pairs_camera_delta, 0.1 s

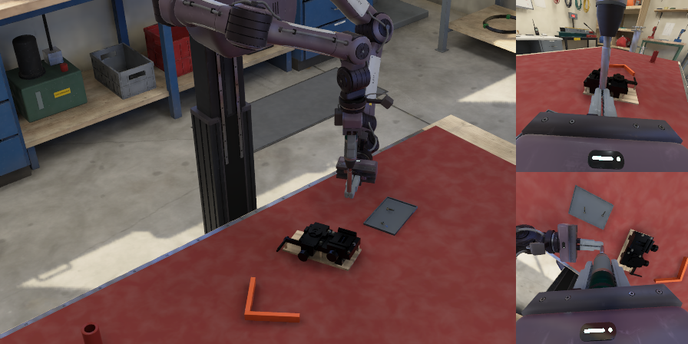R 244 -61 1896, 4 83 56, -10 56 -82, 34. L 252 57 1986, -30 66 -68, -95 -14 28, 3. Base. Camera 1263, -5 -83 -56

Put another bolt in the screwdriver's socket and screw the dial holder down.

R: position x=+0 y=-1 z=+0 rotation rx=+0.3 ry=+0.3 rz=-0.4 grip=-34 | L: position x=+0 y=+0 z=+0 rotation rx=-0.2 ry=+0.2 rz=+0.0 grip=+13 | base forward=+0 left=+0 turn_left=+0.0
